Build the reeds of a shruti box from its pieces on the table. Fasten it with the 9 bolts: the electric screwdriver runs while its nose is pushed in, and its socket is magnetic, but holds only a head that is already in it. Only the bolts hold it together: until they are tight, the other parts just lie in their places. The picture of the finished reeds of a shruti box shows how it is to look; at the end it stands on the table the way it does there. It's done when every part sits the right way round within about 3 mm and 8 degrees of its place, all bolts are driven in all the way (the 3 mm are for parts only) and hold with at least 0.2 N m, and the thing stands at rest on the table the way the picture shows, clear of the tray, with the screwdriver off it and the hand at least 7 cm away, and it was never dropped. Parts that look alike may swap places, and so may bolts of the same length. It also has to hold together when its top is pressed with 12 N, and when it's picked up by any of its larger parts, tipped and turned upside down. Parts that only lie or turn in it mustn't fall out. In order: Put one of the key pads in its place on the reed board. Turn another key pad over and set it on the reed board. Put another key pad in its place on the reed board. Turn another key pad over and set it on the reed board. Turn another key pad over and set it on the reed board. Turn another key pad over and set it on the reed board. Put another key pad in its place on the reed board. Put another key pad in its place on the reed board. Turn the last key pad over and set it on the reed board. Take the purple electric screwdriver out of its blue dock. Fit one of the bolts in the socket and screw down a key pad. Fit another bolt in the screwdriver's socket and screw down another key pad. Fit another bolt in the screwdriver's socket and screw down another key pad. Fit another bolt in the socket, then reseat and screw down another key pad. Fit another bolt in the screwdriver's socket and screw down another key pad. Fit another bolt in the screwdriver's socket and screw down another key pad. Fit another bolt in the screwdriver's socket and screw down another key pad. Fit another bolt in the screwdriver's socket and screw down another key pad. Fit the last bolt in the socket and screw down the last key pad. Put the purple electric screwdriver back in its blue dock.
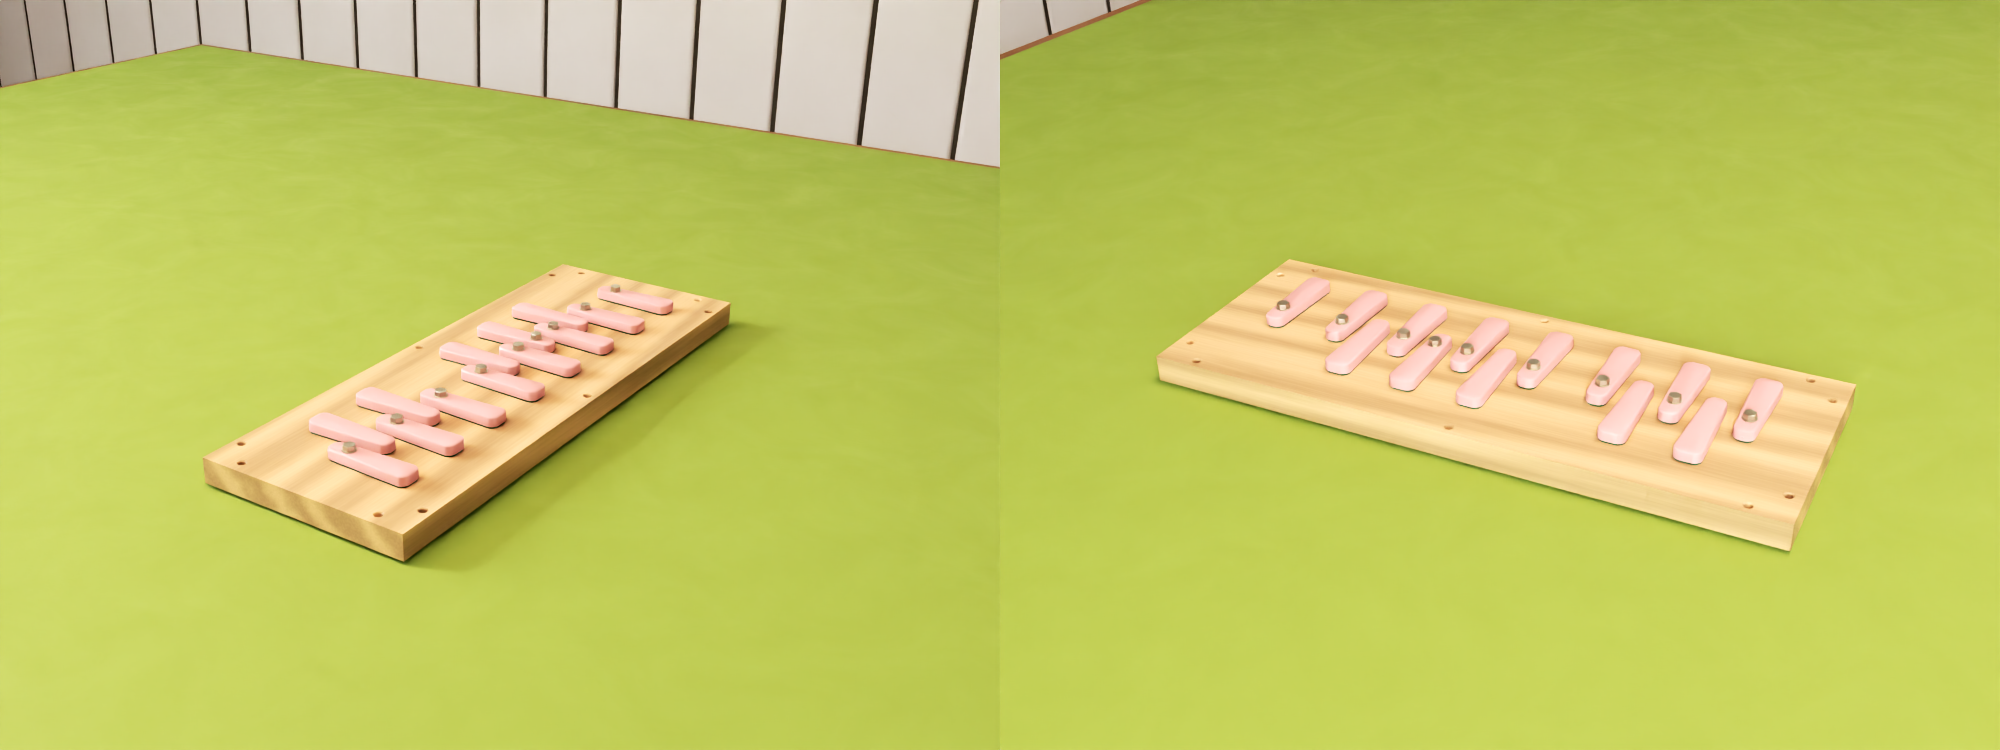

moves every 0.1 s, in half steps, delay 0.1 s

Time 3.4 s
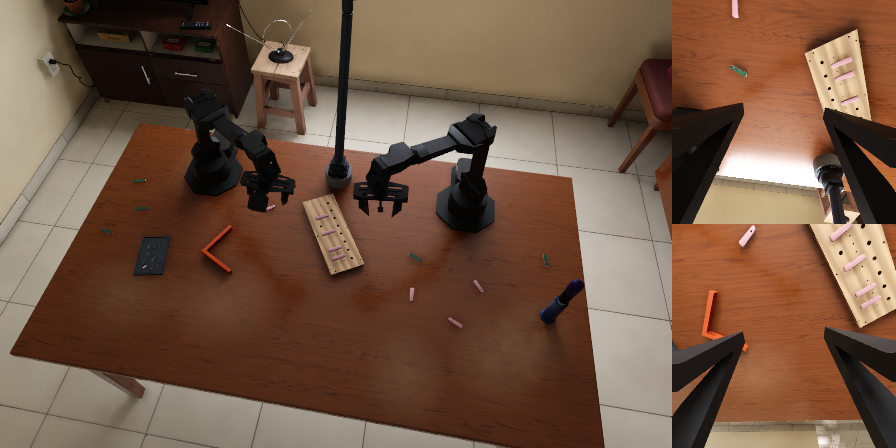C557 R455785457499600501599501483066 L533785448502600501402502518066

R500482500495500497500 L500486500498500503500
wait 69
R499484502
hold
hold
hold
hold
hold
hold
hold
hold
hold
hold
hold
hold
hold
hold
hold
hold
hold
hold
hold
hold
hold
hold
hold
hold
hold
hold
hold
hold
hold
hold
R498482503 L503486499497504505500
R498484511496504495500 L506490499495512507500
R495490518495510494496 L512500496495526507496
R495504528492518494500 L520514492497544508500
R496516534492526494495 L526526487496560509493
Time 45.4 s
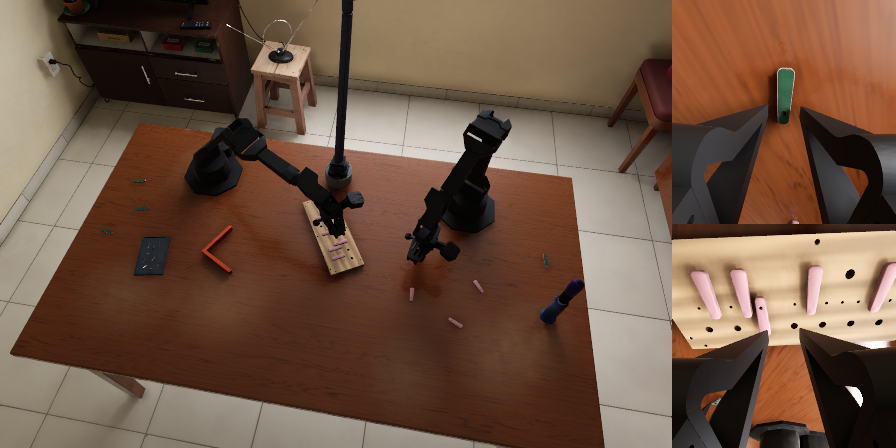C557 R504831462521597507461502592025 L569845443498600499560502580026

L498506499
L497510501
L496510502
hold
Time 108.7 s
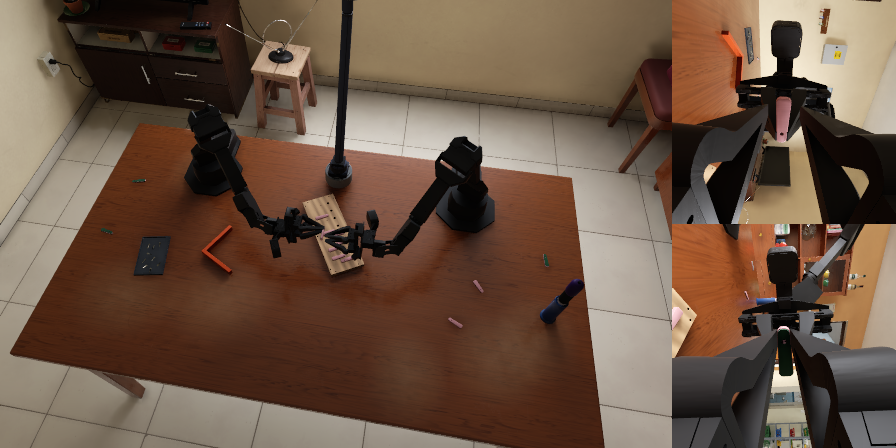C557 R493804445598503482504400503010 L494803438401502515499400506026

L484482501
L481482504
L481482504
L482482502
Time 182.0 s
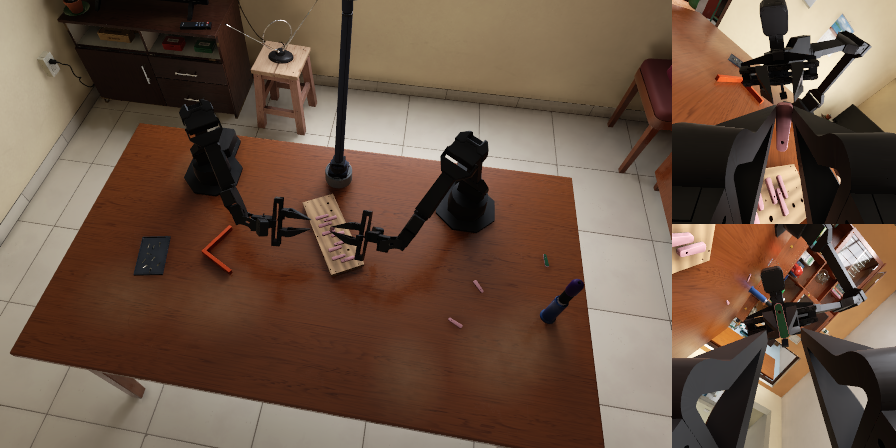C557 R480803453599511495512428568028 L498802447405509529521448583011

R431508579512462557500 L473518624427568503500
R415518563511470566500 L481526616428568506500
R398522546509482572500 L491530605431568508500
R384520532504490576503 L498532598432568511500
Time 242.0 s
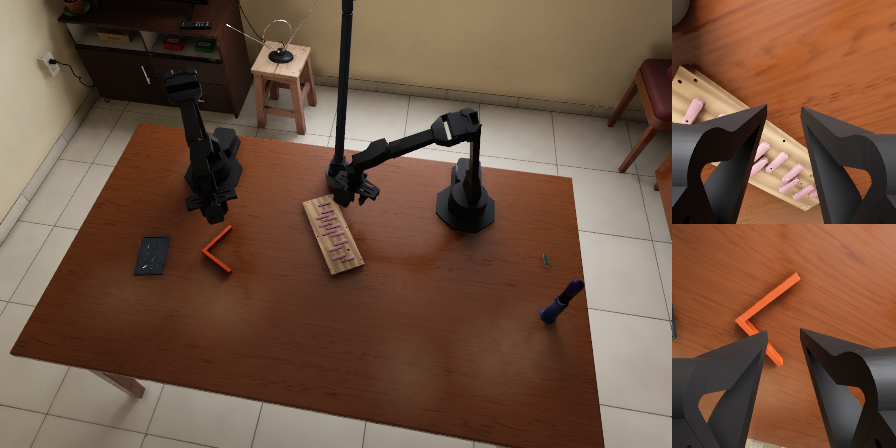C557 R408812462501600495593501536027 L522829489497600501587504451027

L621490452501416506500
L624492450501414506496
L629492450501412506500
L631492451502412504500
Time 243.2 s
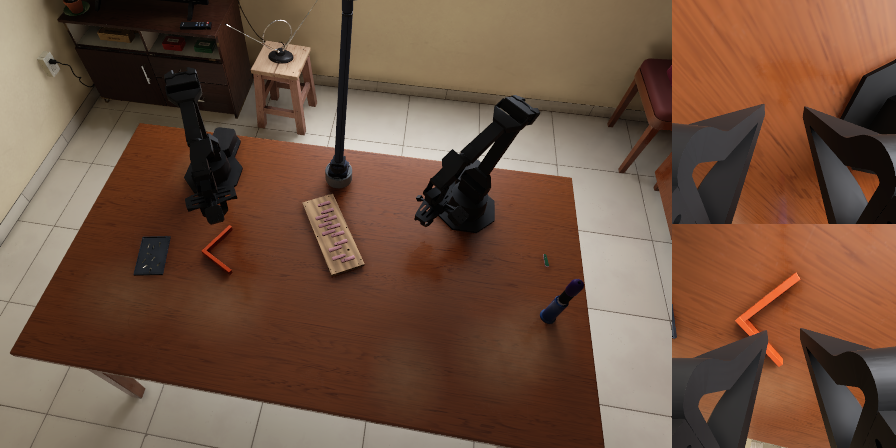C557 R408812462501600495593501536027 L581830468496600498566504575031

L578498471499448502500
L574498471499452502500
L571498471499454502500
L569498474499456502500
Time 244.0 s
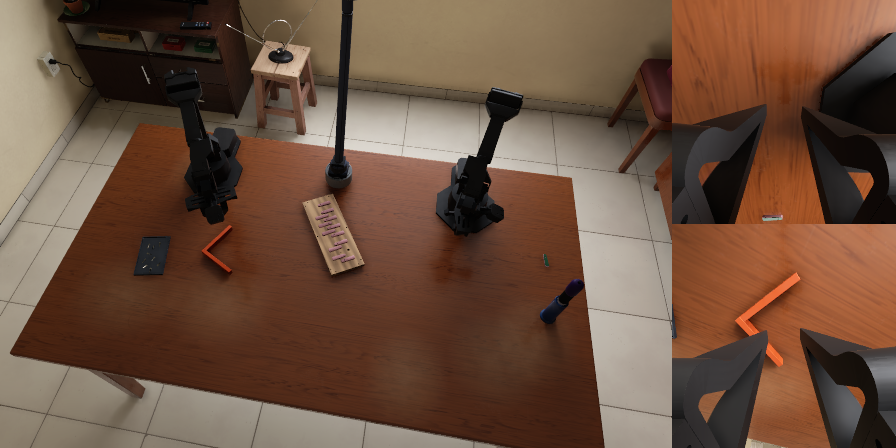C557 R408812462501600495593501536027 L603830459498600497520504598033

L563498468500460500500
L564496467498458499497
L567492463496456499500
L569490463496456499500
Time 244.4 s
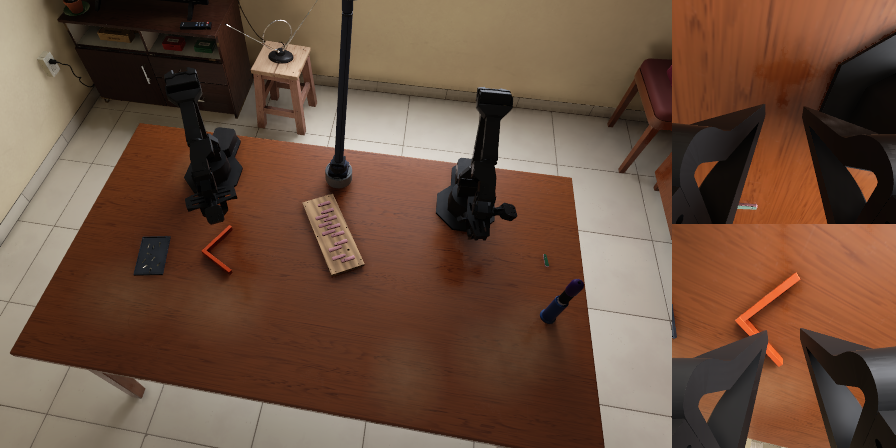C557 R408812462501600495593501536027 L613831456499600497498503600030

L577488463496452499500
L581490463496450499500
L587490462496446499500
L592492459496440499505
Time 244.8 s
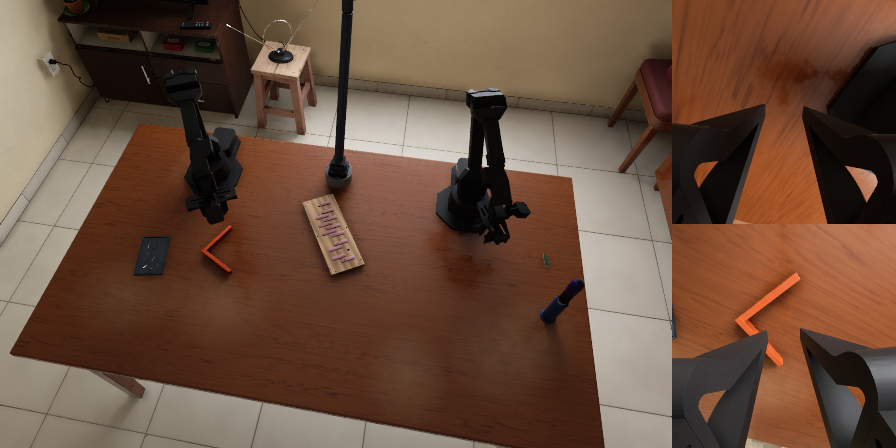C557 R408812462501600495593501536027 L625831452500600497471503596030

L600492457496434499500
L612490453494428501500
L623490451494422501497
L633490448494416501500
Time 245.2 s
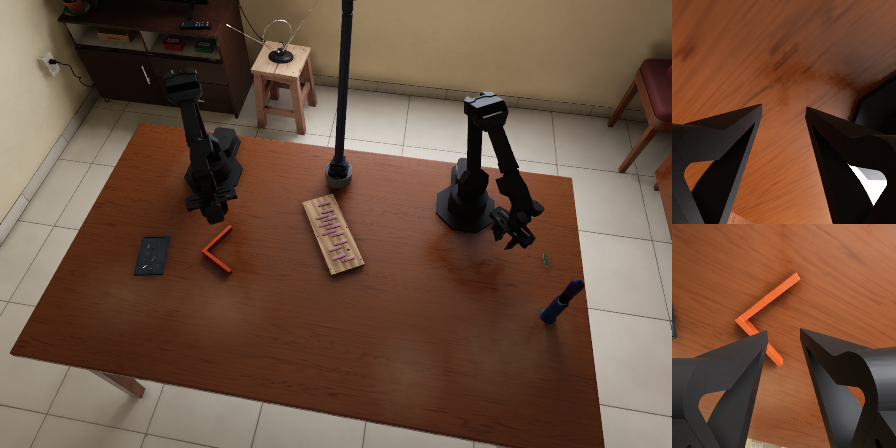C557 R408812462501600495593501536027 L641831446500600497437503578034

L637490446496414499500
L636490448496414499500
L629490453496420499500
L615490460496430499500
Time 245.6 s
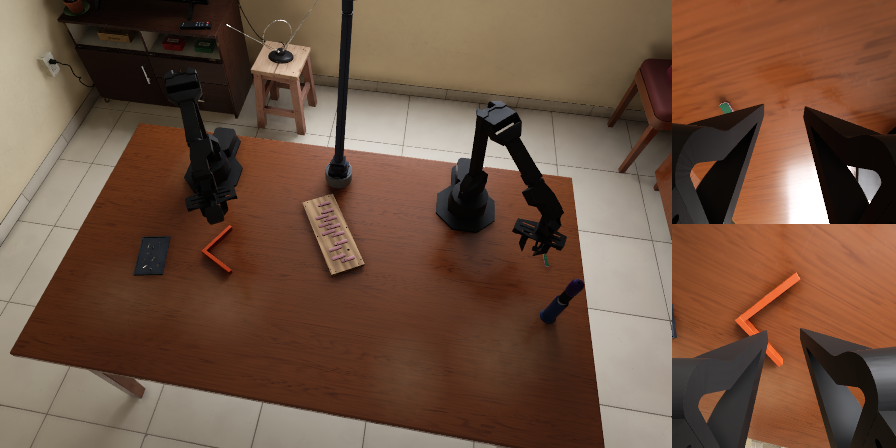C557 R408812462501600495593501536027 L661831439501600497409502540032

L596490466496442499500
L573490472497458498500
L554490479497472498504
L539490483497482498500
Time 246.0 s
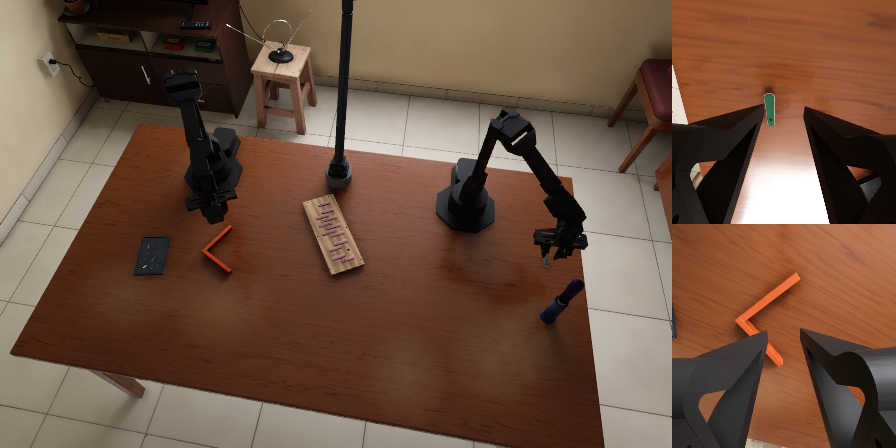C557 R408812462501600495593501536027 L673831435502600497401502515032

L528490488497486498500
L521488490497492498497
hold
hold
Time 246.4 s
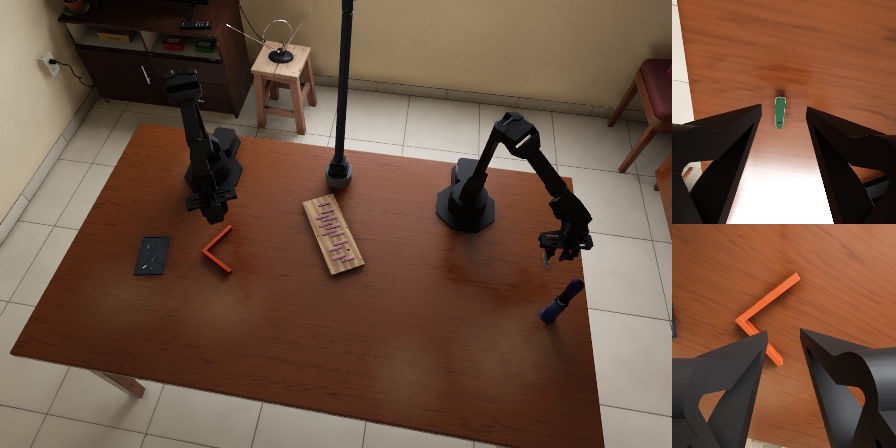C557 R408812462501600495593501536027 L676831434502600497401502510033

hold
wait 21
L508492496497498498503
L509500501
L508514510498500499496
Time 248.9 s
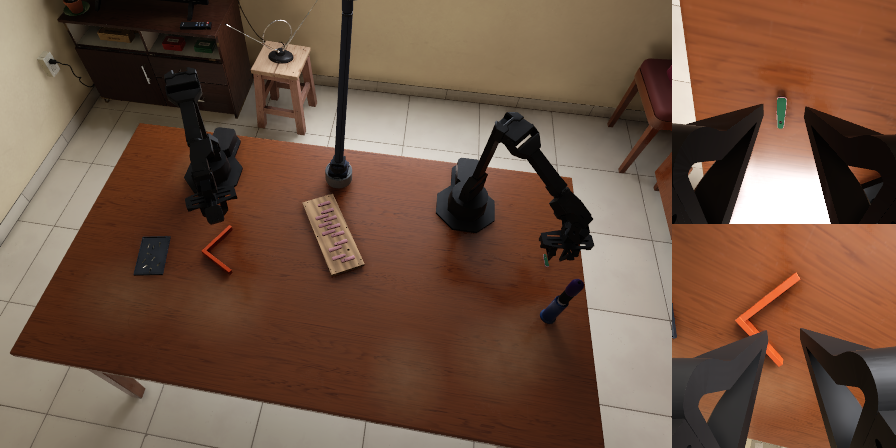C557 R408812462501600495593501536027 L676831434502600496400502510036

L507534525
L508548537500500500492
L509552543
L508550542
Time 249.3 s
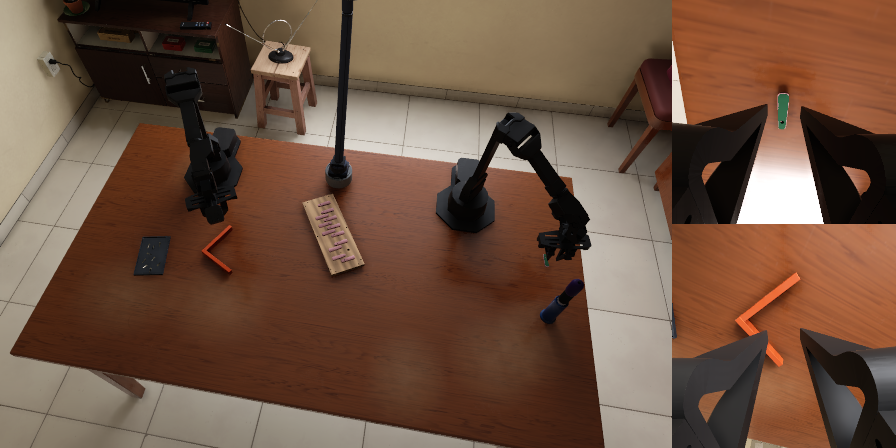C557 R408812462501600495593501536027 L677837439502600497401502510027

L505540535
L503528527498498499500
L503518517
L505510511498498499503
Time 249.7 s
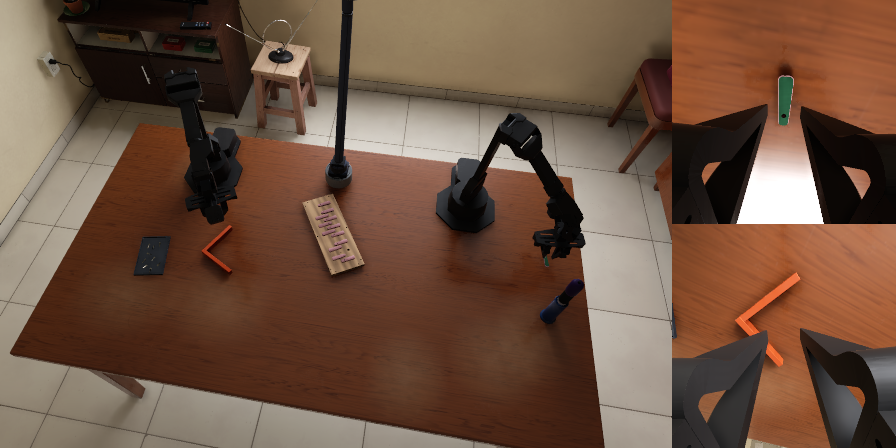C557 R408812462501600495593501536027 L677843444502600497400502509027

L503506507
L502502504499500497496
L503498502
hold
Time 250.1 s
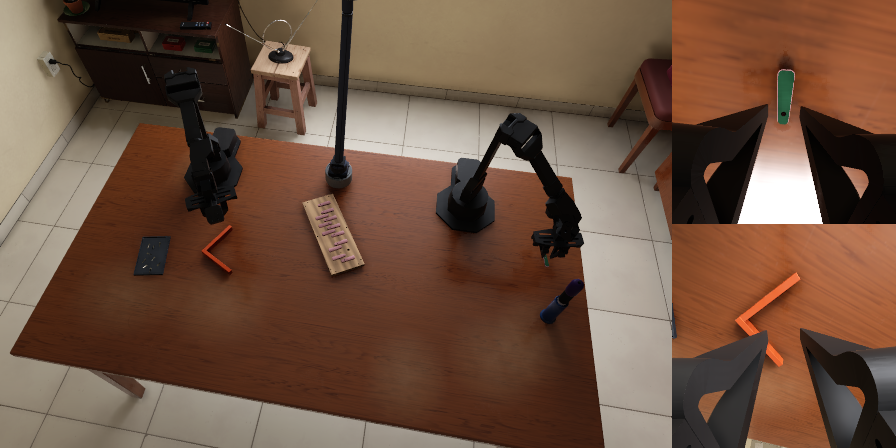C557 R408812462501600495593501536027 L677844445502600497400502509026

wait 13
L504496498
L502498497
L501504496
L499508494
L499510494
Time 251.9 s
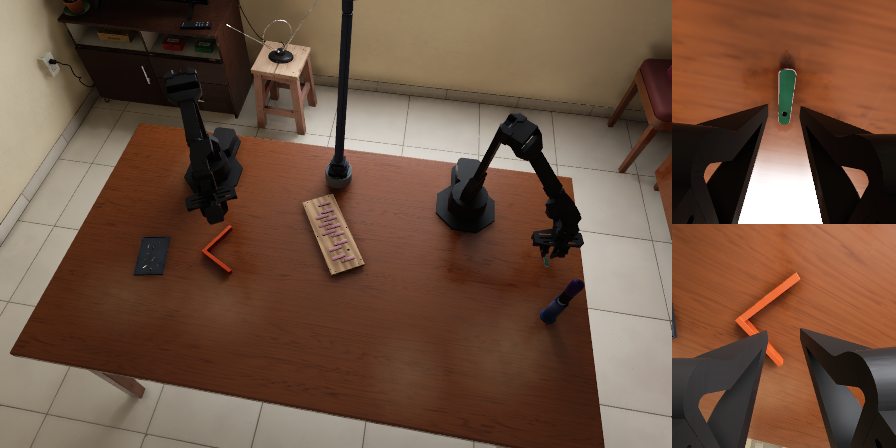C557 R408812462501600495593501536027 L677845445502600497400503509026

hold
L499502494
hold
hold
hold
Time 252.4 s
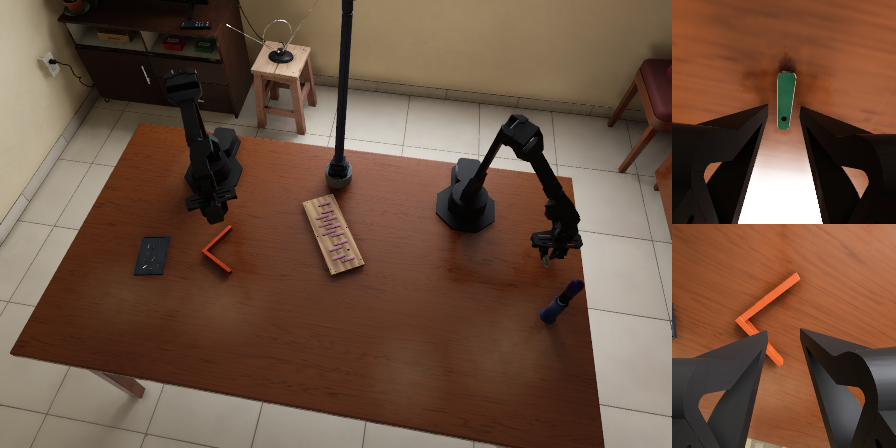C557 R408812462501600495593501536027 L677846444502600497400503509026

L499498497500500500474
hold
hold
L501496496
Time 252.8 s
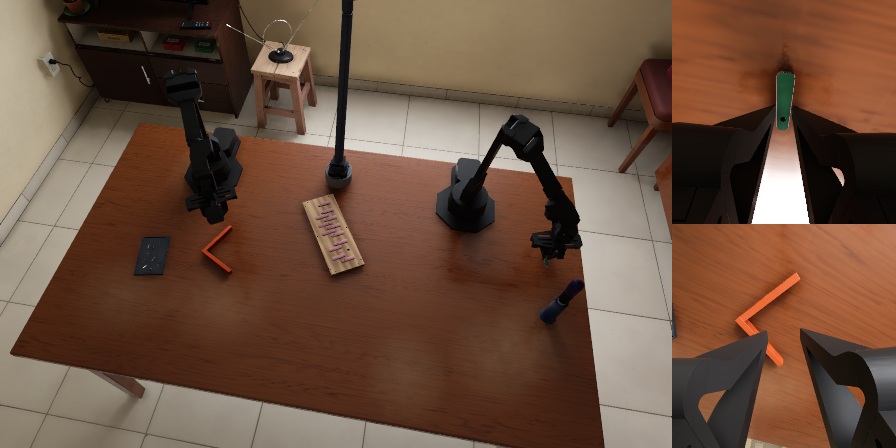C557 R408812462501600495593501536027 L677847444502600497400502509010

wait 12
L501496496498500499500
R510496500501504496500 L505480493497500498500
R522506503504510491500 L508458491495500494500
R544516511512524479500 L510424490
R565522518520538470500 L512388486493500493500
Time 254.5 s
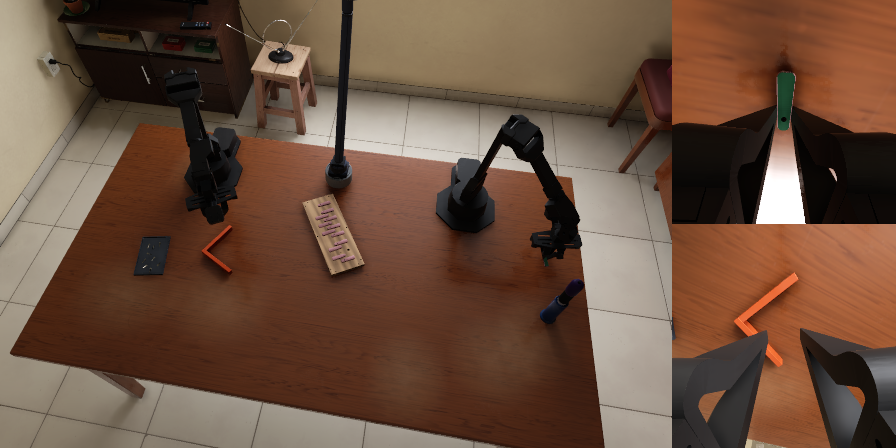C557 R409812462503600496594498533027 L676845445501600497400502509010

R587524526529552462500 L507360486
R602522529534560458500 L499346487496498495500
R611516530539564457500 L466362493506490499500
R610510527544564457500 L423394498515480503500
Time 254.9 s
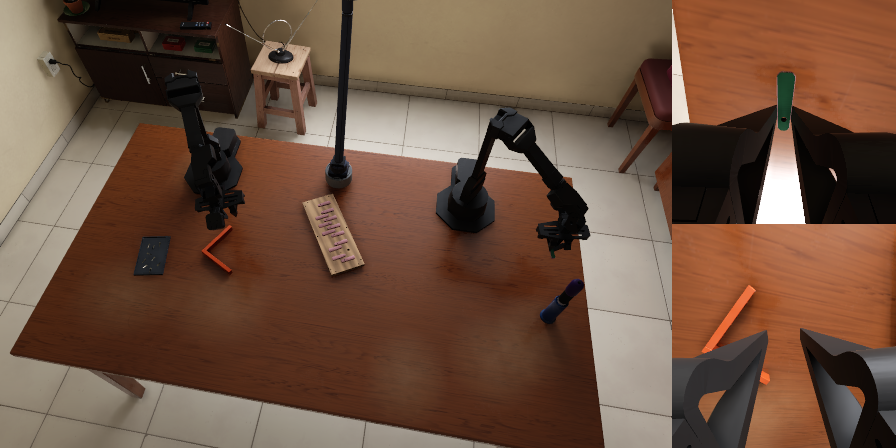C557 R422817466523597508597477503027 L676827444502600497400502508010

R607502525548564458500 L385430501524474507500
R602496521550566459500 L366454500529472508500
R598488516553566461500 L358470502530470509500
R594484511554564464500 L354480504532470510500
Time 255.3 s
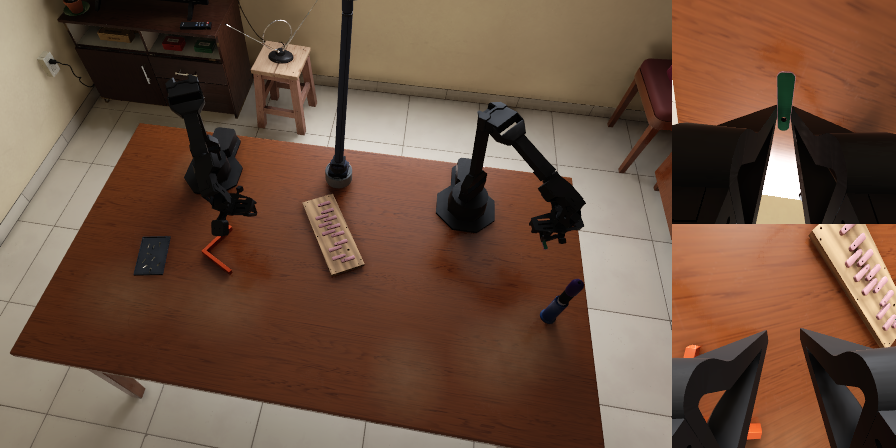C557 R438818470549585519583462460027 L659817444496599511400497492010

R590480506557562466500 L350486506534468511500
R587478501560560469500 L346490506537466513500
R582474493563560468500 L344488504537466513500
R574472488565558469500 L345484500537466513500
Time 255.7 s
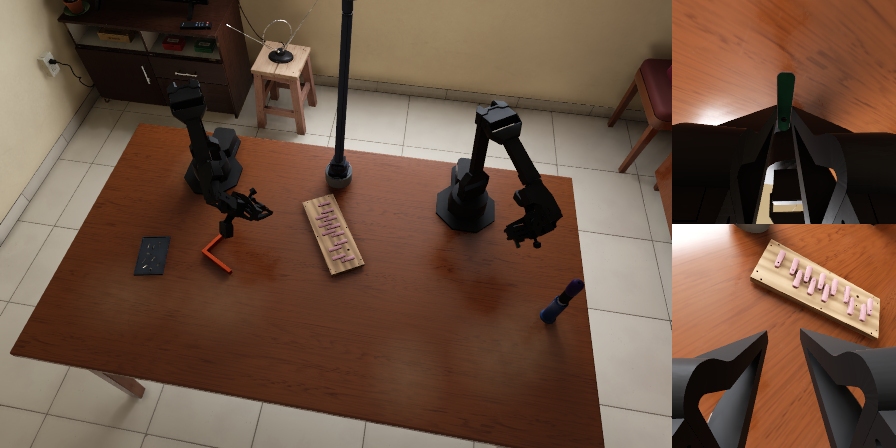C557 R451816470569568523556469423027 L635816445486595529404495471010

R567470480565558469500 L345482500537466513500
R563470475566556470500 L345480500537466513500
R556470471568554472500 L346478501534464514500
R553472466568552472500 L342478503536464515500
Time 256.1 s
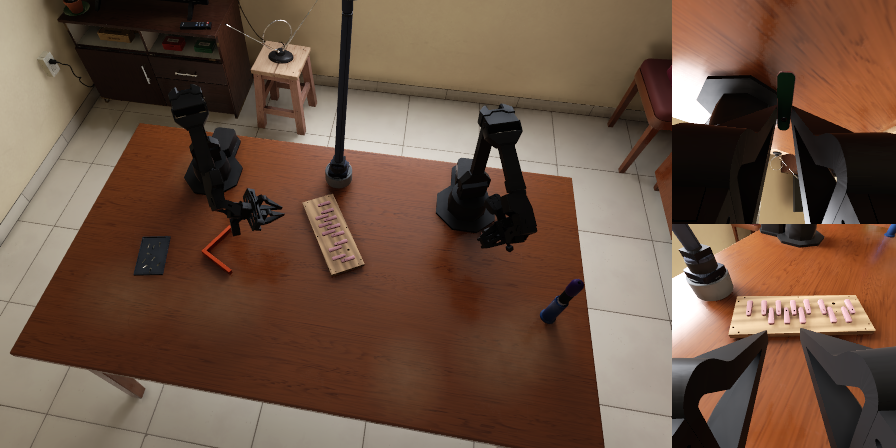C557 R461812467585548519524496403027 L611815446472585545413498451010

R546472461571552471500 L342478500536464515500
R542474456571550471500 L340478497536464515500
R537476453571548471500 L339476494534464514500
R532480449569546470500 L341476495534464514500
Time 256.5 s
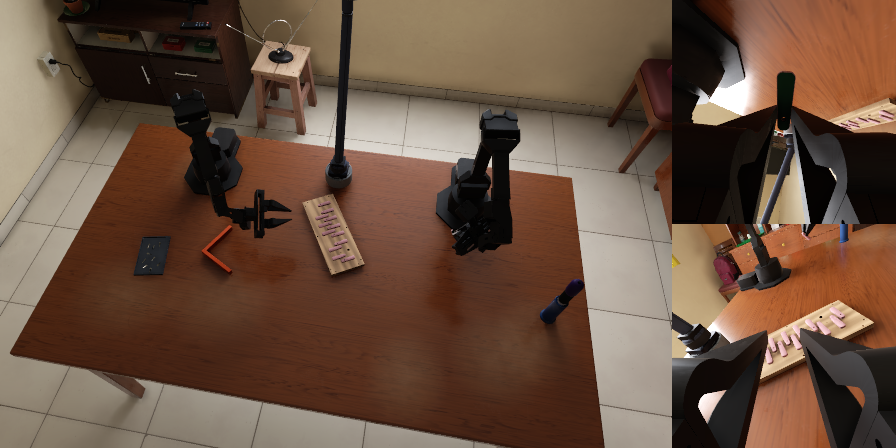C557 R468809461595530508498533406027 L586812447457572554426505433010

R530480450561540471500 L340476497536462515500
R533480452551534475500 L339478498536462515500
R538482463534522482500 L337478497536462515500
R543484476518512488500 L335476496536462515500
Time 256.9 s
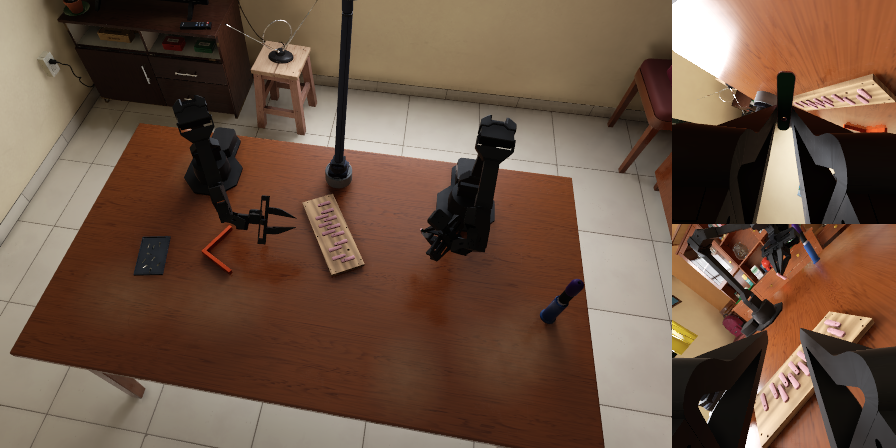C557 R472808453599516494485564425027 L562810448441557557441517421010

R542482485 L336474494536462515500
R533482491 L338474493536462515500
R522482493 L340472492536462515500
L343470492536462515500
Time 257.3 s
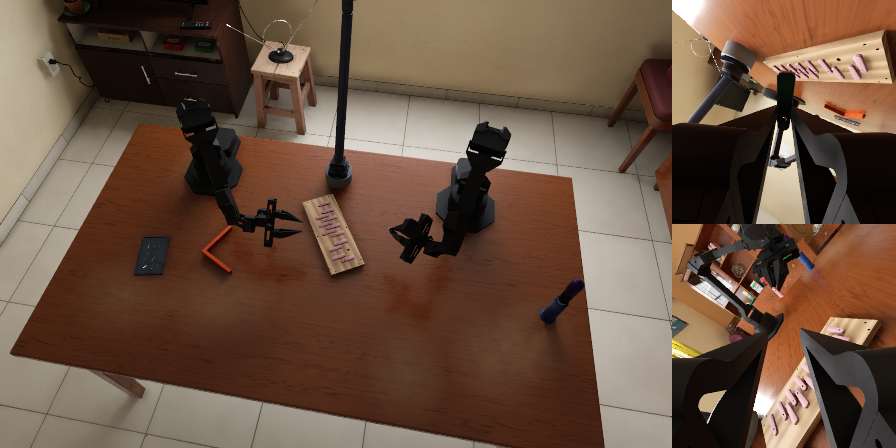C557 R477808452599514492485569429027 L537808448427541554456532416010

L343468492536460515500
L341468490537460516500
L341468490537462516500
L343468492537462513500
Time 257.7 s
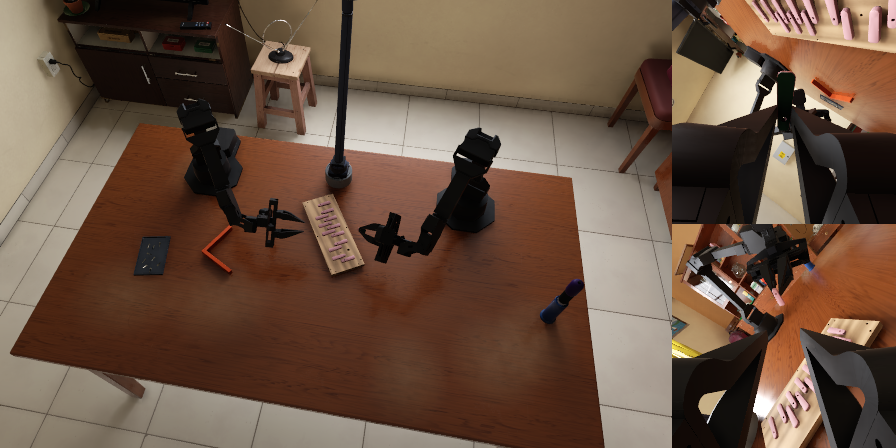C557 R477808451599514492484569429027 L513806447414526544472548417010

L356468493534466514500
L375468494530470513500
L404470495524476511500
L432472492516482509500
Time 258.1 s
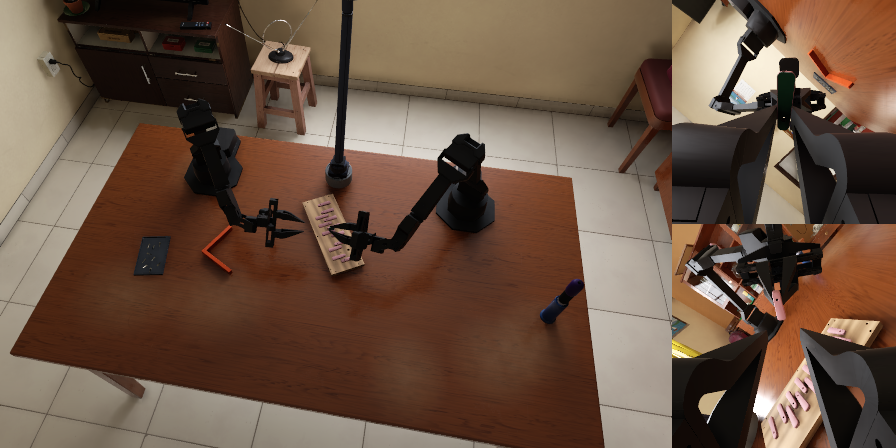C557 R477808451599514492484569429027 L492804447406515532484562423010

L454474493510486507500
L468474493505492506500
L479476495504494505500
hold
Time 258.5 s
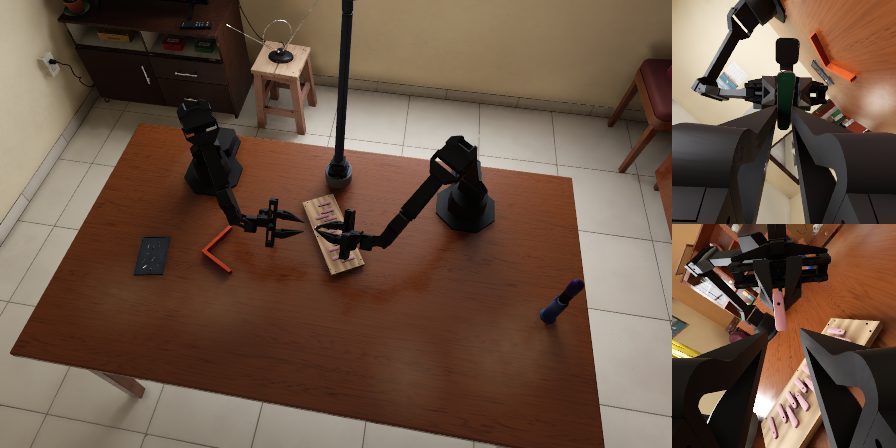C557 R477808451599514492484569429027 L485804446404512526488566426010

hold
hold
hold
hold
L494476501498500506500
L497472501
hold
hold
L499472502
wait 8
R508482496
R517482497
R527480497
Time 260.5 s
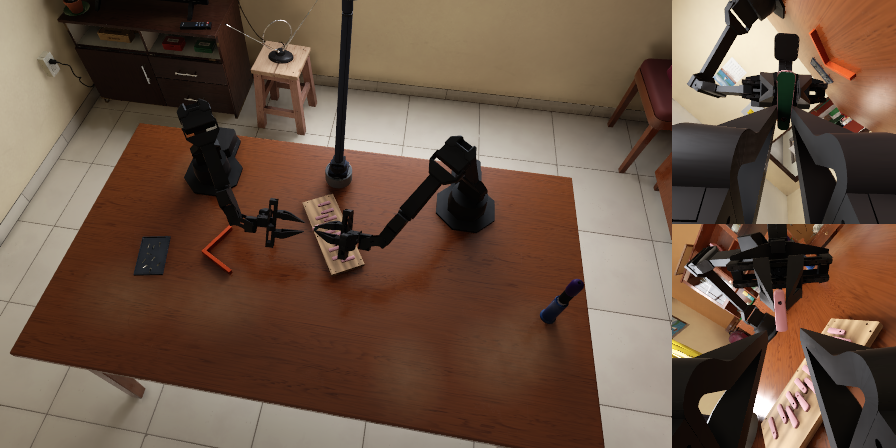C557 R477808451599514492484569429027 L485803446404511525489567427010

R537480496
R540480498496500495500
R536480498
R528480498
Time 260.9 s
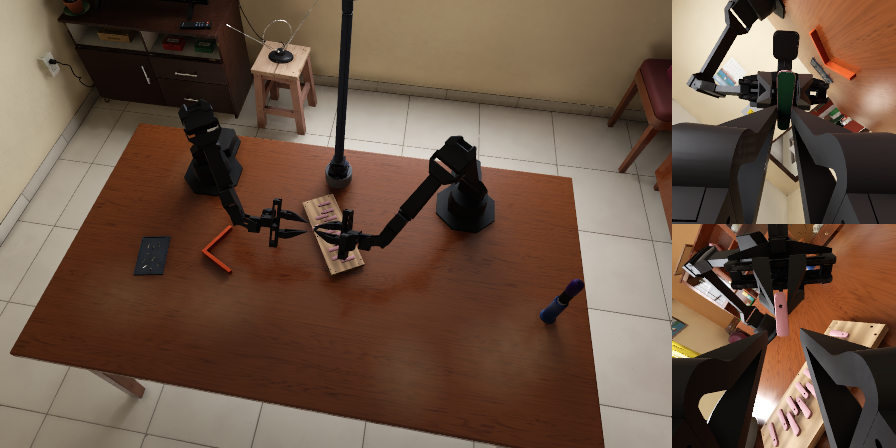C557 R481808451599514492484569429027 L485803446404511525489567427010

R521480495496500495500
hold
R509480494
hold
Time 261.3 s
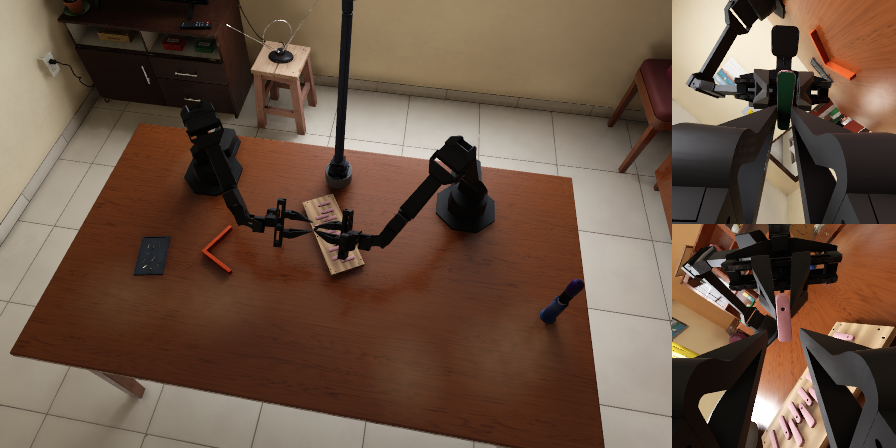C557 R483808451599513492485569429027 L485803446404511525489567427010

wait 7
R508480496
R511480495
R515480496
R519482496
R524482497
R524482497
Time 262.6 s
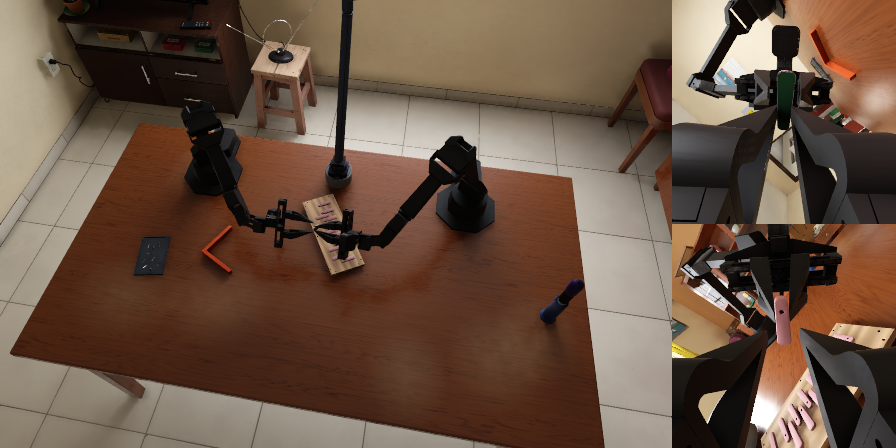C557 R484809451599513492485569429027 L485803446404511525489567427010

R522482496
hold
hold
hold
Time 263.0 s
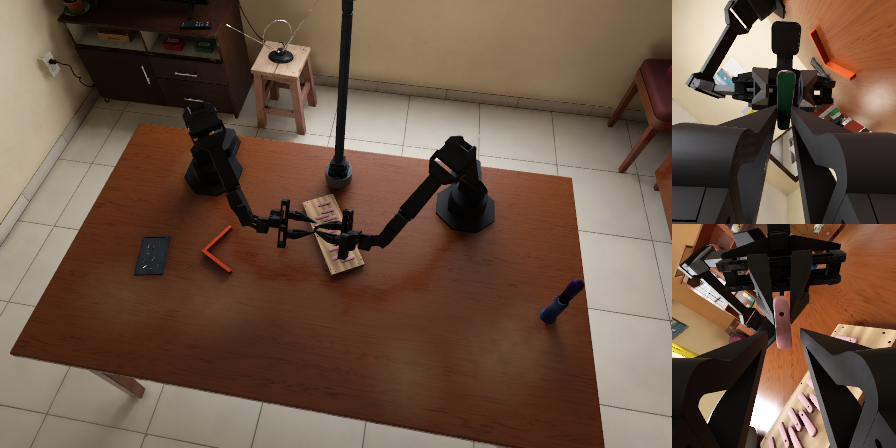C557 R487809451599513492485569429027 L485803446404511525489567427010

hold
hold
R507478497496500495473
hold
hold
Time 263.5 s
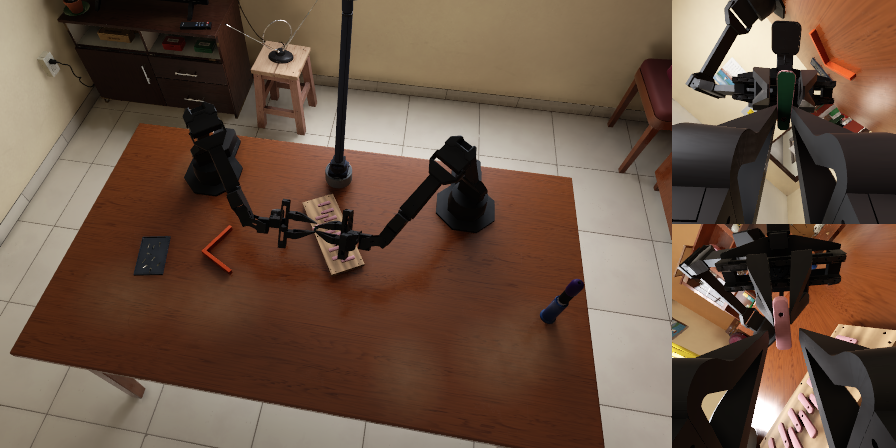C557 R487809451599513492485569429016 L485803446404511525489567427010

R507480497
hold
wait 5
L497472501497500508518
hold
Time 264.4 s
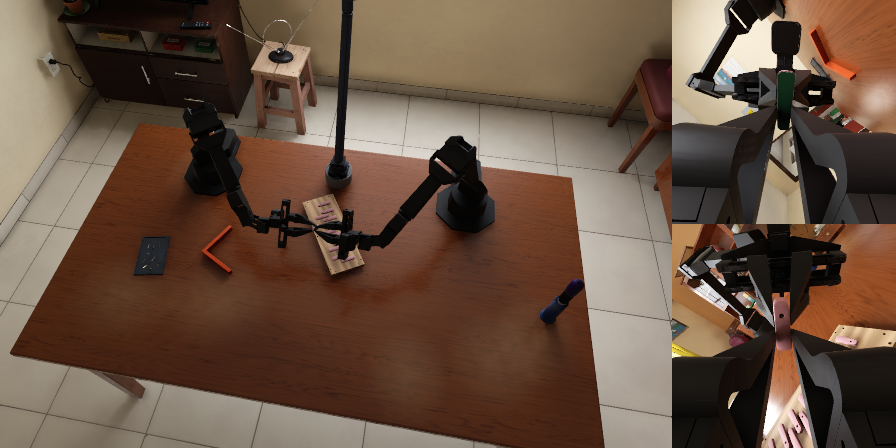C557 R487809451599513492485569429011 L485804446404511525489567427010

hold
hold
hold
L499474502
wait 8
R501478498 L503472499
R486472500495500497500 L515466496
R466466503491498496500 L537462489493500507500
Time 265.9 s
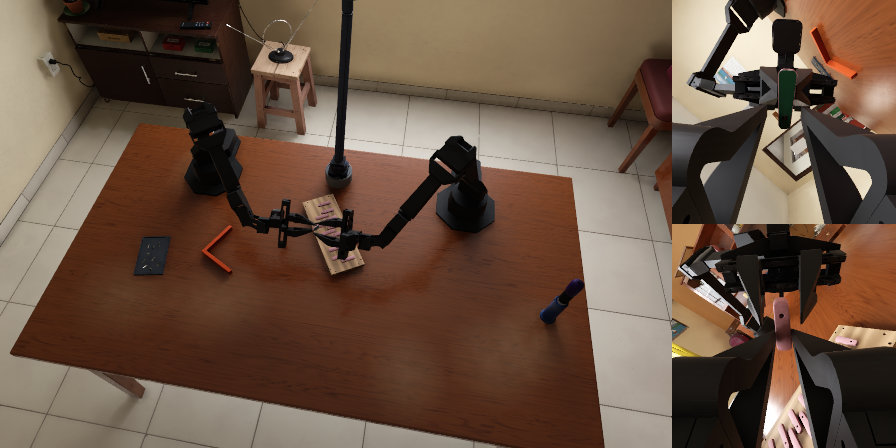C557 R487809451599513492485569429011 L485803446404511525489567427028

R442462506482496498500 L567462473487500505500
R437460507468488500500 L591464456473498503503
R469468510450476502500 L602482437450498495500
R510478517433466505500 L604498423430498486504
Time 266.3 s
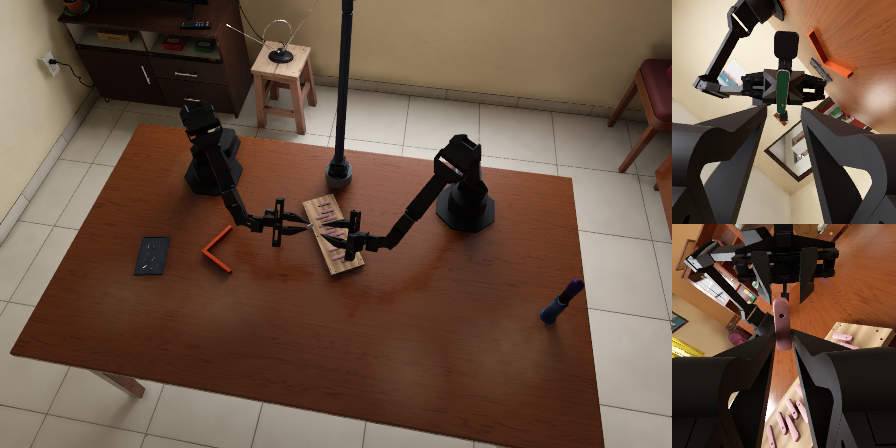C557 R480808452599514495487563423011 L494803442404513524489562422031

R542480519423458506500 L604508416417498479500
R554488520420454503500 L608512414410500475500
R556492524420452503500 L613514413410502472500
R550492522420452501500 L619512415412506469505
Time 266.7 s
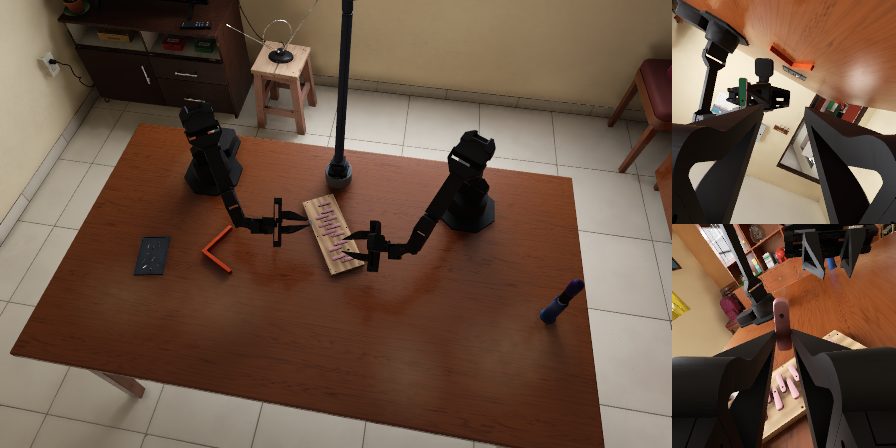C557 R484808455598519510504527404011 L510808429407534514494525403033

R547492520421452499500 L624510415415508465500
R544496518420450496500 L627506418417508462500
R542498517420450496500 L632504418420510462500
R542500517421450494500 L635502420422512458505
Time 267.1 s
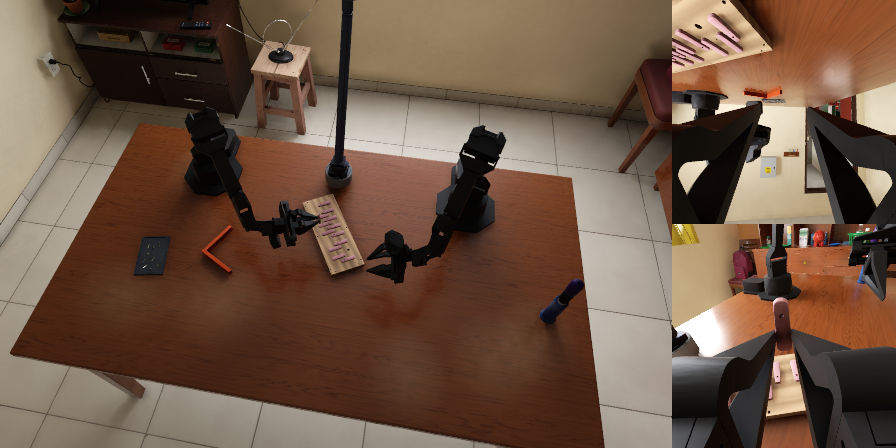C557 R490810458593528525530486406011 L530814416417555498490482402038

R541500514422448493500 L638500423426514456500
R540500513422448493500 L640496427430514454500
R536502511424446491500 L640492434431516452500
R535502509425446489500 L640488438435516450504
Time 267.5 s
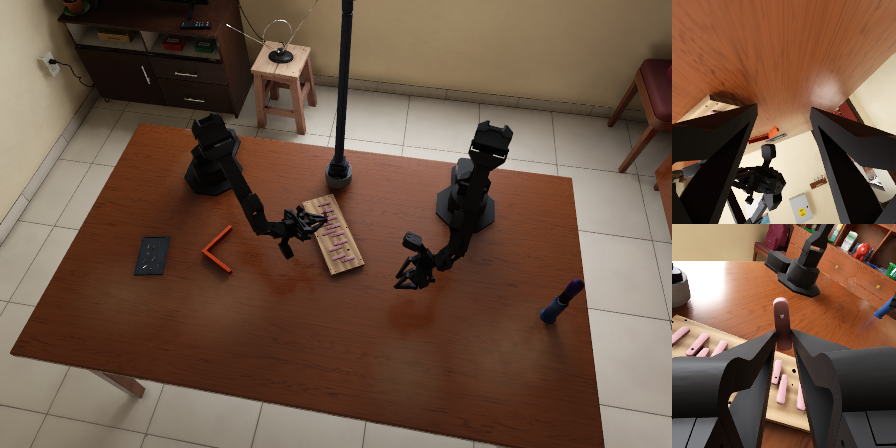C557 R495813460585539536552450431011 L551817404431570481473451417043

R533504508425444489500 L639482443437518447500
R533506505426444488500 L640476448441518445503
R532506503426442488500 L647468453443518441500
R532506500427442489500 L649462459446520441500
